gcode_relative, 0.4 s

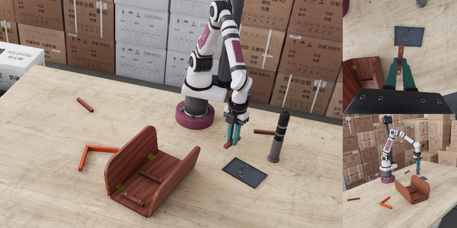R 318 190 174, -1 2 -100, 46 89 2, 12. Camera 1606 226 1195, -79 -16 -59, -25 97 7

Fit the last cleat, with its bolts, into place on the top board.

G91 G1 X-1.2 Y-66.0 Z18.8 A1.1 B0.0 C-24.4 S0.0
